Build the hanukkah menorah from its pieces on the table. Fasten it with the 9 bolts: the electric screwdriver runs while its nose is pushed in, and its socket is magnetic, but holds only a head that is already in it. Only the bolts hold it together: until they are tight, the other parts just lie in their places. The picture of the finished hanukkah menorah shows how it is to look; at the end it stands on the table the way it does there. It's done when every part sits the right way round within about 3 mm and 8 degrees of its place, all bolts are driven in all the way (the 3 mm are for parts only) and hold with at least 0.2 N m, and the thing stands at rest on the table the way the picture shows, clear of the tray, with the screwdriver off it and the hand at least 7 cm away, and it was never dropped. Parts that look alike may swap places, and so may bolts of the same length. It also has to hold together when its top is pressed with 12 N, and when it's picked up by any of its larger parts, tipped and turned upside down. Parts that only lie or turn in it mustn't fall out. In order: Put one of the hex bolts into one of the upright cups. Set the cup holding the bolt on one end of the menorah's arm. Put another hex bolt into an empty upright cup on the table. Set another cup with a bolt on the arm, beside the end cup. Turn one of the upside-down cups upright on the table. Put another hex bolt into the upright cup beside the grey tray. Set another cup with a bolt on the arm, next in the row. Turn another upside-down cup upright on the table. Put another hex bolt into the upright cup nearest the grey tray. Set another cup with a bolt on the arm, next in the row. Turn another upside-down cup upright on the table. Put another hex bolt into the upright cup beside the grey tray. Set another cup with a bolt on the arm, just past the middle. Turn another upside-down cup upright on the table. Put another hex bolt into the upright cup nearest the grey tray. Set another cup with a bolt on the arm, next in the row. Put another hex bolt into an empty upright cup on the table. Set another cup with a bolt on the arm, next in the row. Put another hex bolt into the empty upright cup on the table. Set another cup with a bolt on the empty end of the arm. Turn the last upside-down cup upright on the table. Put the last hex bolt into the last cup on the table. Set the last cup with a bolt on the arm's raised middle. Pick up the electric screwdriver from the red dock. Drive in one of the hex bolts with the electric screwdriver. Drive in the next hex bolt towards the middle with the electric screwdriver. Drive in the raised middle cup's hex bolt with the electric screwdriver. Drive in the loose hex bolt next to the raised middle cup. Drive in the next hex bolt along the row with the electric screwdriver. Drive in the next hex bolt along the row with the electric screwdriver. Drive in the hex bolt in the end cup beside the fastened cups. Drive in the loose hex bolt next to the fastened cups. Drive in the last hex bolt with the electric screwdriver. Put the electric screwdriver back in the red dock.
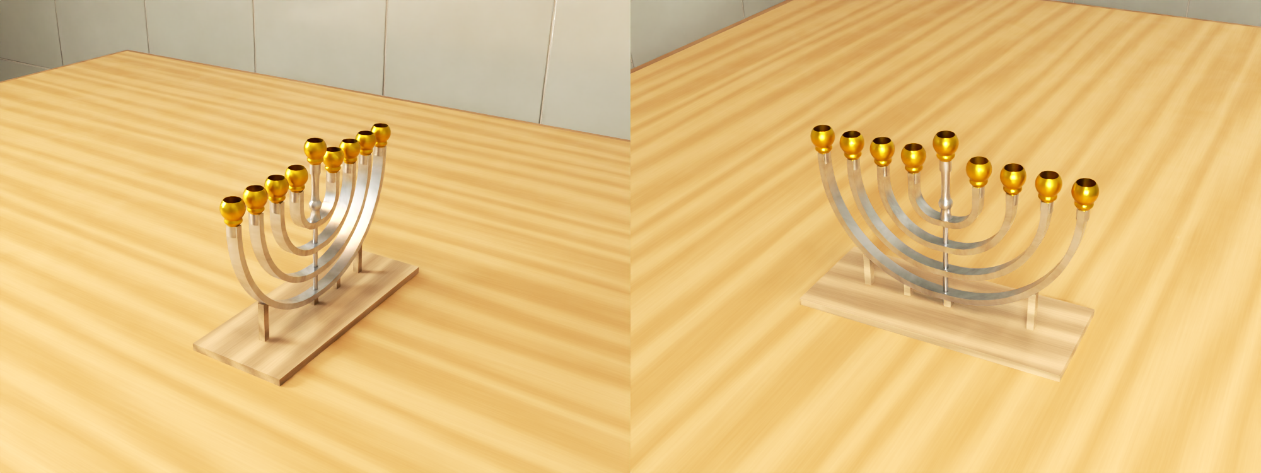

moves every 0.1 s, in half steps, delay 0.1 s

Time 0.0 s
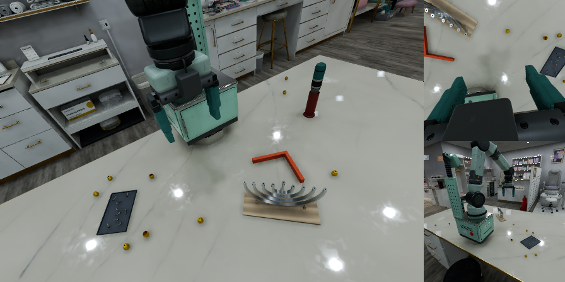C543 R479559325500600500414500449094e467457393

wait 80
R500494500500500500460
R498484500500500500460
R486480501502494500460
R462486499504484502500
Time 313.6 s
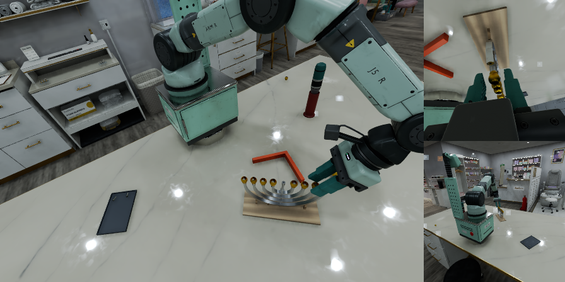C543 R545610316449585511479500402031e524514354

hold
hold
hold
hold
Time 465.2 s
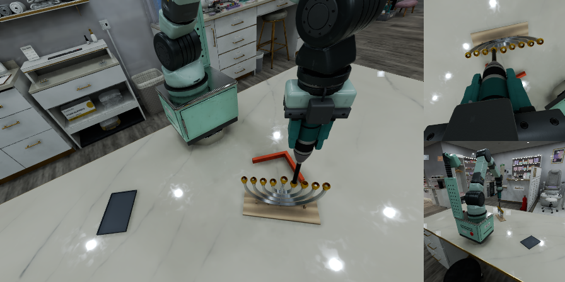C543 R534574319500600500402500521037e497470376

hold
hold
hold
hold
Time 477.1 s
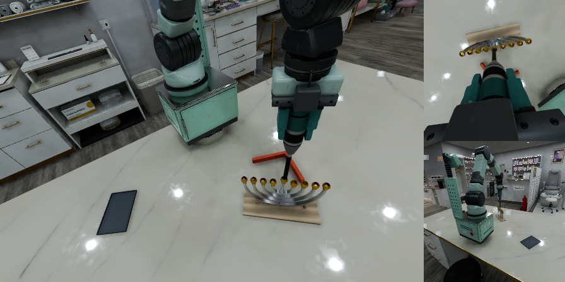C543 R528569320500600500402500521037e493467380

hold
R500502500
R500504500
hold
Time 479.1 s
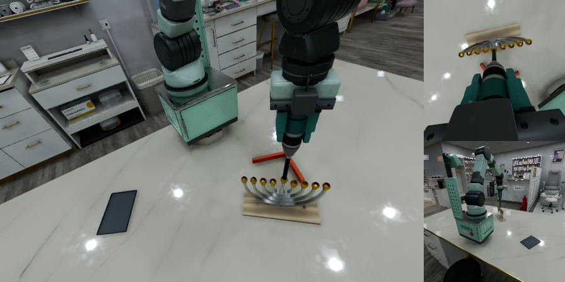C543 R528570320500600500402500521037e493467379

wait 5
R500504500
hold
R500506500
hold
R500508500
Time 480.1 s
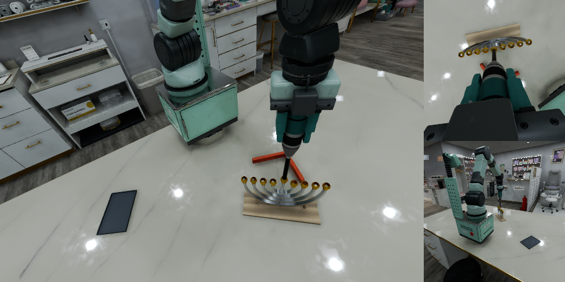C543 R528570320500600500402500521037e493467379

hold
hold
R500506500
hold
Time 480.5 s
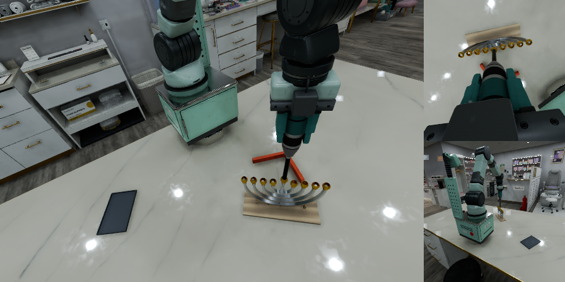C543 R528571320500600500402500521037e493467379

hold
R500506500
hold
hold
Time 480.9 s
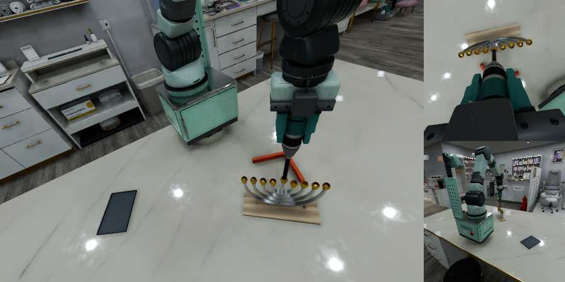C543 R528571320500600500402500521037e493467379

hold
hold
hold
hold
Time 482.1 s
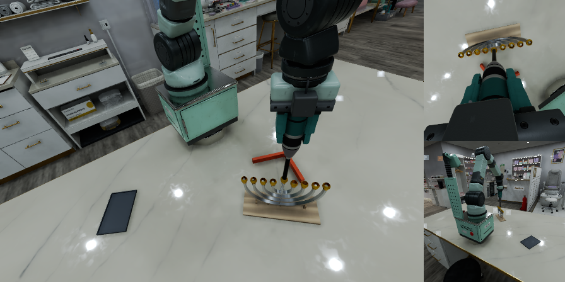C543 R528571320500600500402500521037e493467379

hold
hold
hold
R500506500
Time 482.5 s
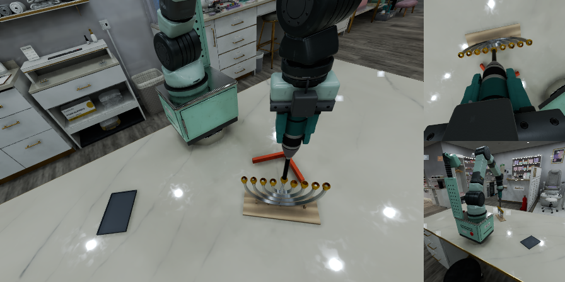C543 R528571320500600500402500521037e493467379

hold
hold
R500506502
hold
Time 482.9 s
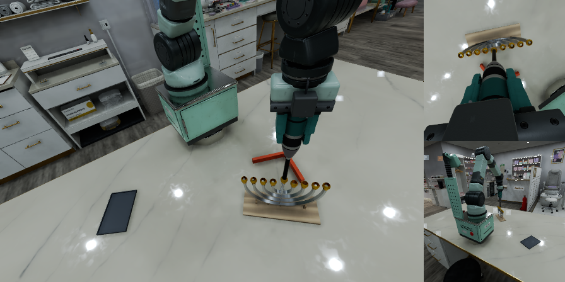C543 R528571320500600500402500521037e493467379

hold
R500506500
hold
hold
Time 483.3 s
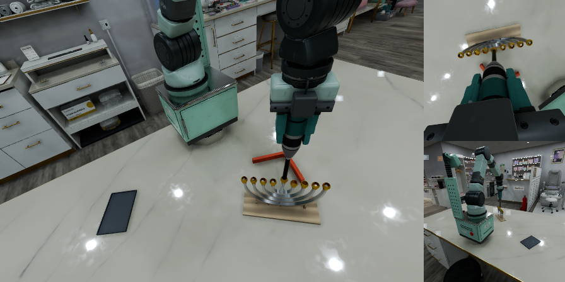C543 R528571320500600500402500521037e493467379

hold
hold
hold
R500506500
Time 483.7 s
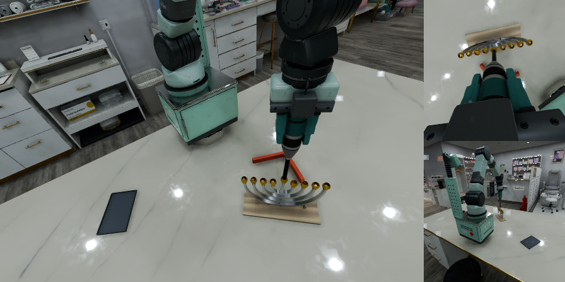C543 R528571320500600500402500521037e493467379

hold
hold
R500506502
hold
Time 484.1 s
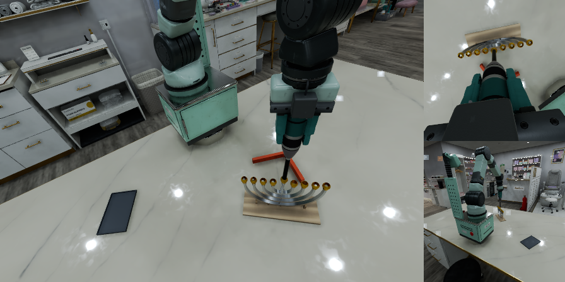C543 R528572320500600500402500521037e493467379

hold
R500506500
hold
hold
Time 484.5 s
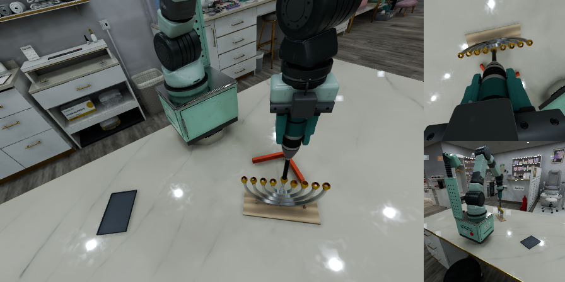C543 R528572320500600500402500521037e493467379

hold
R500506502
hold
hold
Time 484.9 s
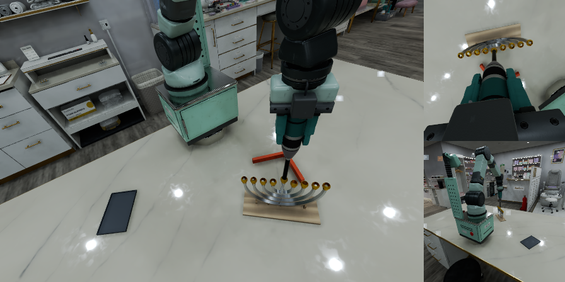C543 R528572320500600500402500521037e493467379

R500506500
hold
hold
hold
hold
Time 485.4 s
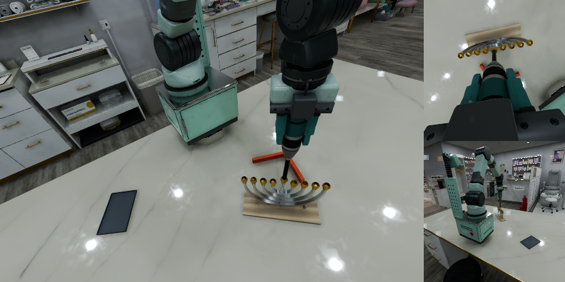C543 R528572320500600500402500521037e493467378

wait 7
R500504500
R500500498500496500500
R500492498500492500500
R500478498500488500500
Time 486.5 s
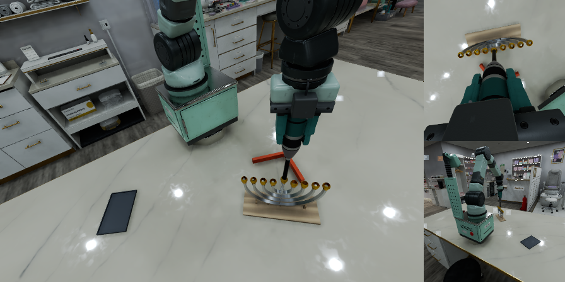C543 R528571320500600500402500519037e493467378

R498468498500488500500
R494466500500496500500
R484476505500504500500
R469488508500512500500
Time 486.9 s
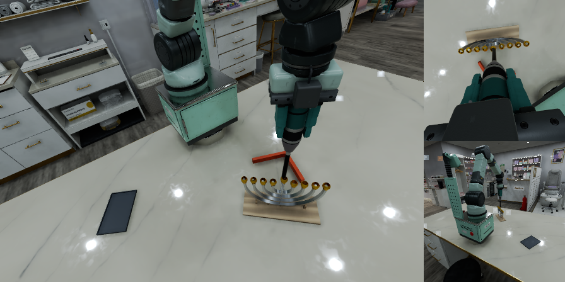C543 R527566320500600500401500514037e491466380

R467502510500514500500
R480516504
R492522501
R498522500
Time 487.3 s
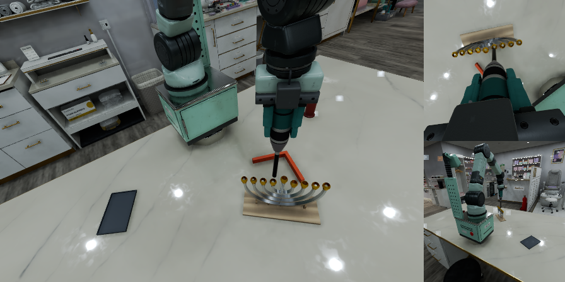C543 R522568322500600500402500521037e489464382

R500514502
R500506500
hold
hold
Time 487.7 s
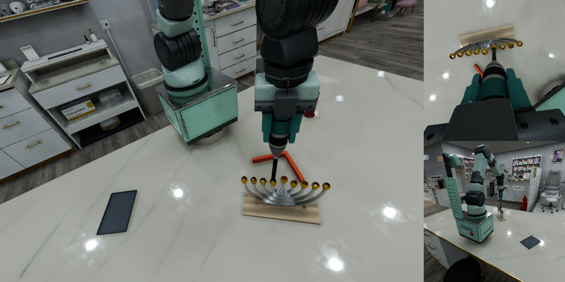C543 R522571322500600500402500521037e490465380

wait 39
R502498500
R502500498
hold
R500502500
R500502500
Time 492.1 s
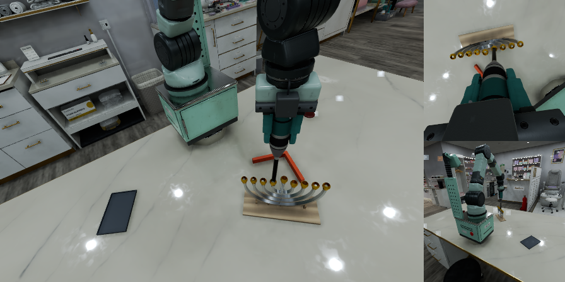C543 R522571321500600500402500521037e490465380

R500504500
hold
hold
hold
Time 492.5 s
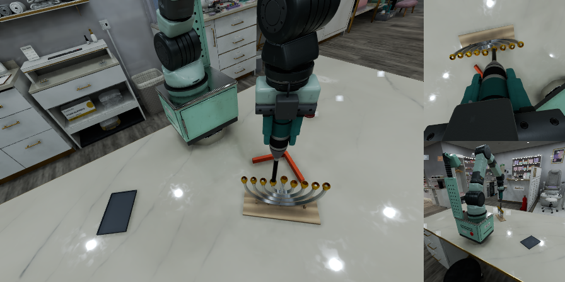C543 R522572321500600500402500521037e490466380

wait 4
R502498500
hold
R502498502
R502498502
hold
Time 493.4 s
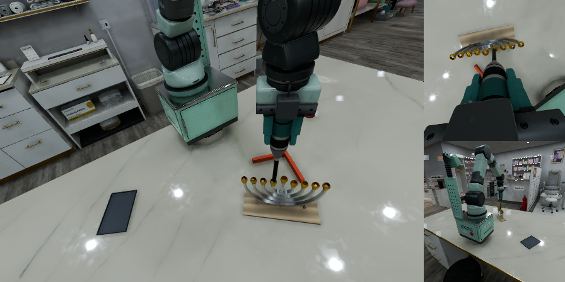C543 R522572322500600500402500521037e490466380

hold
R498498500
R494498498
R496500498
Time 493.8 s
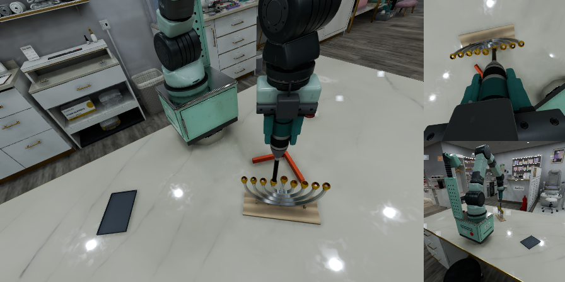C543 R522572322500600500402500521037e490466380

R498502500500502500500
R500502500
R500502500
hold
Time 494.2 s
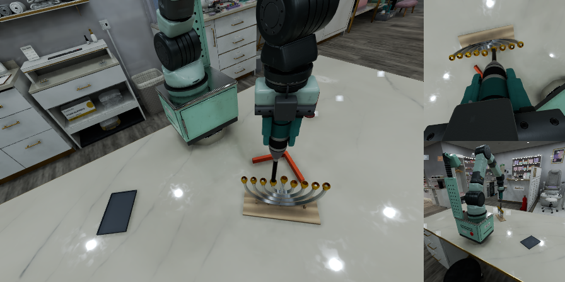C543 R522573321500600500402500522037e490466379

hold
R500502500
R502502500
hold
R502504500
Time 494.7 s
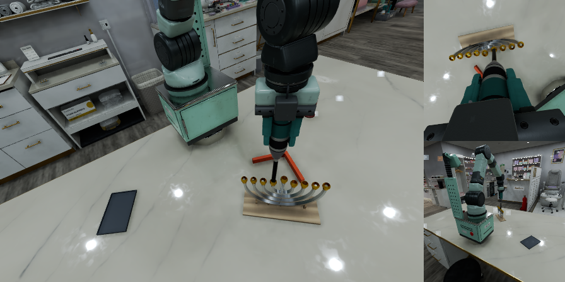C543 R522573321500600500402500522037e490466379

R500504502
R498504502
R498506502
hold
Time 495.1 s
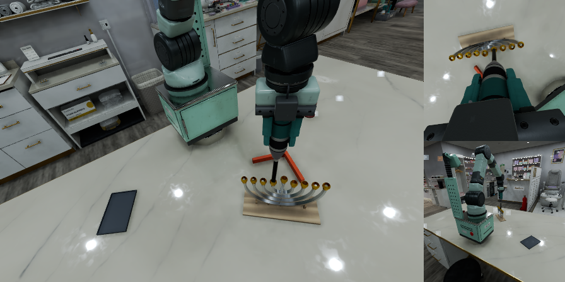C543 R522573322500600500402500522037e490466380

R500506502
hold
hold
hold
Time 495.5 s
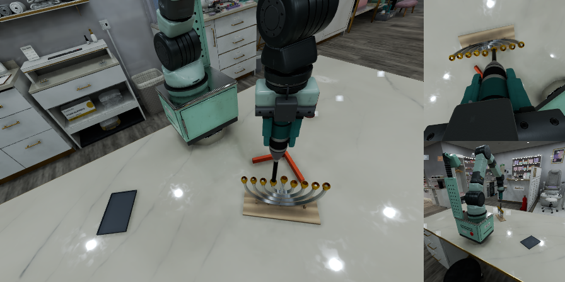C543 R522574322500600500402500522037e491466379

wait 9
R500506500
hold
R498506502
R498506502
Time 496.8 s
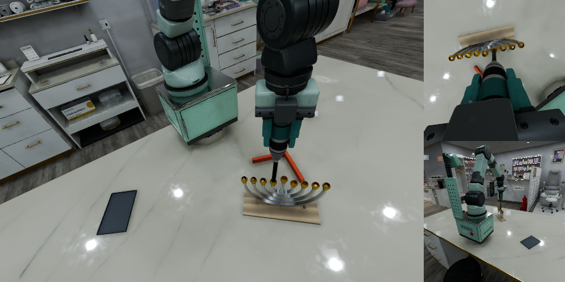C543 R522574321500600500402500522037e491466379

hold
R500506500
hold
R500506502
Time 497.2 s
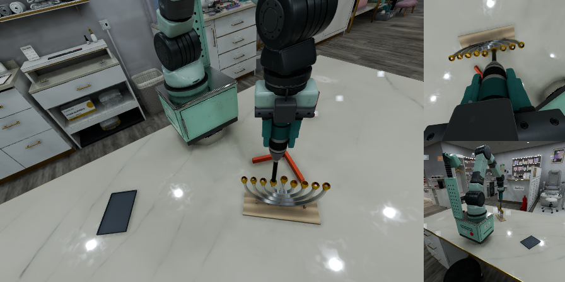C543 R522574322500600500402500522037e491466379

hold
R498506502
hold
hold
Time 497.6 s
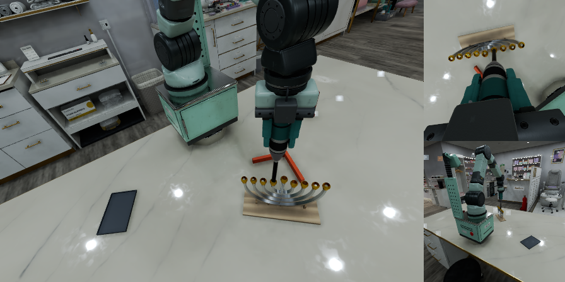C543 R522574322500600500402500522037e491466379

hold
hold
hold
hold
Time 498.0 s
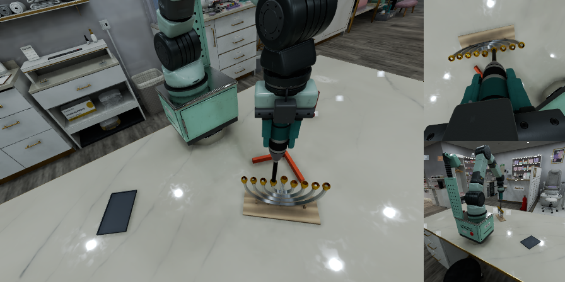C543 R522574322500600500402500522037e491466379

hold
hold
hold
hold
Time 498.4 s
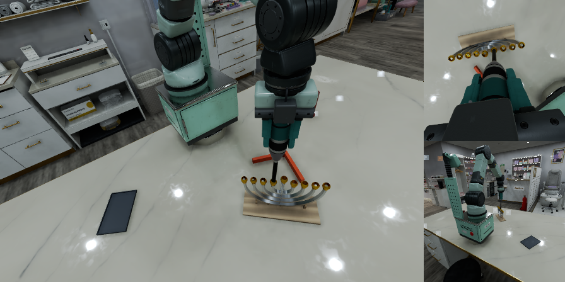C543 R522574322500600500402500522037e491466379

R500506500
R502506500
hold
R500506500
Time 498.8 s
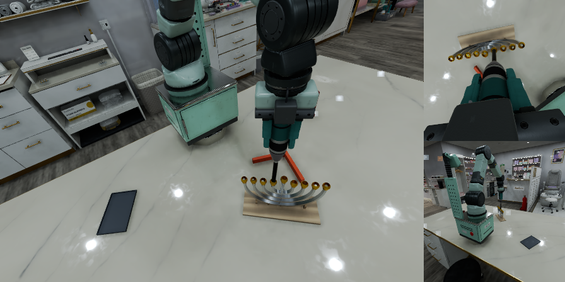C543 R522575321500600500402500522037e491466379

hold
hold
hold
R500506500
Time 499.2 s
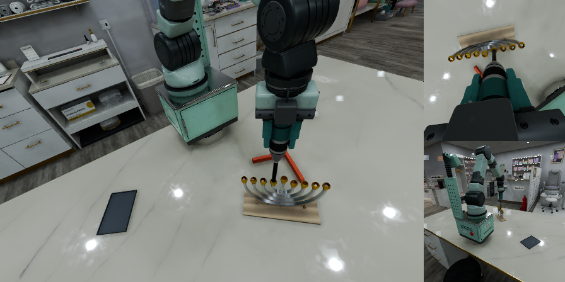C543 R522575321500600500402500522037e491467379

hold
hold
R500506500
hold
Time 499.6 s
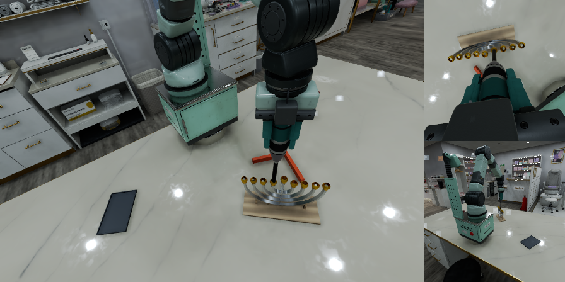C543 R522575321500600500402500522037e491467378

hold
R500506500
hold
hold
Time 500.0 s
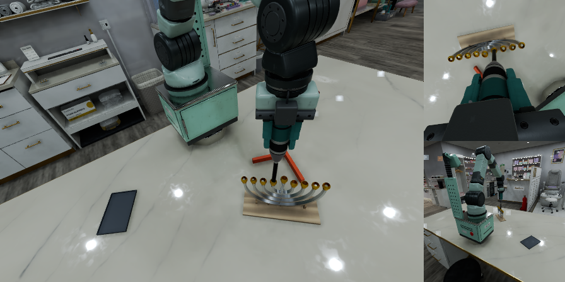C543 R522575321500600500402500522037e491467378

R500506500
hold
hold
R500506500
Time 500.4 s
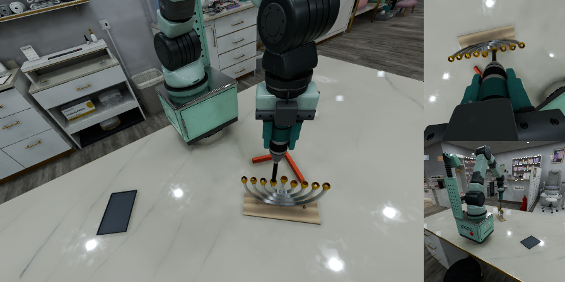C543 R522575321500600500402500522037e491467378

hold
hold
R500508502
hold
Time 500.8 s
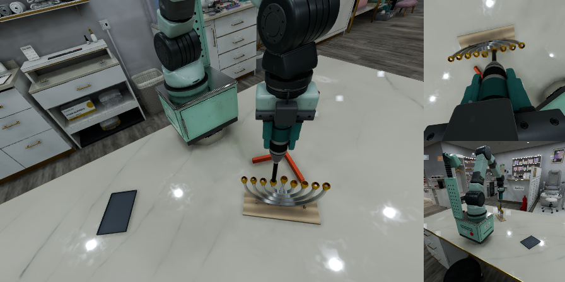C543 R522575321500600500402500522037e491467378

hold
R500506500
hold
hold
